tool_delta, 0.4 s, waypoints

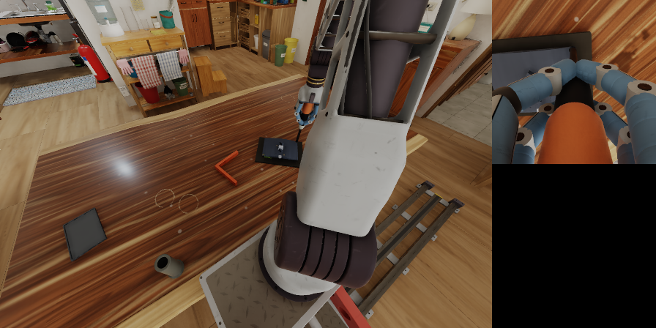R 248 417 600, 1 100 0, 97 -1 -23, 0, tips 20 -4 145, 18 8 146, -18 7 145, -18 -6 146. Base. Head -34 50. Camera 1332, 0 77 64, 100 0 0

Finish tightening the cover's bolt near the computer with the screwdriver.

R499500509500500500500t498508496i500483492m500485492r500519491
